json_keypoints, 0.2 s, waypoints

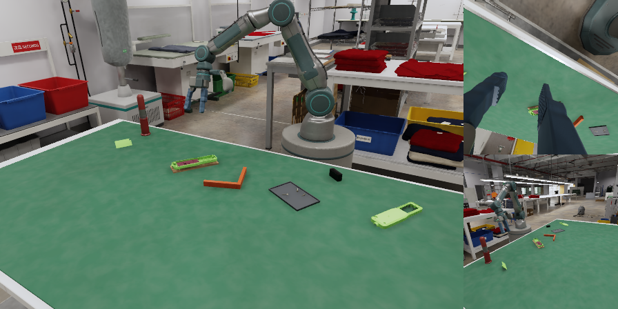R 297 -468 143, 37 8 -92, -20 98 1, 59. Base. Camera 1449 383 588, -78 -47 -43, -50 86 -2
{"arm": {"points": [252.8, -478.0, 254.0, 305.1, -506.7, 142.7, 289.7, -429.5, 143.4]}, "base": [0.0, 0.0, 0.000]}

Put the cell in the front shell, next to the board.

{"arm": {"points": [260.0, -432.9, 257.5, 306.4, -455.2, 142.2, 279.2, -381.3, 143.9]}}
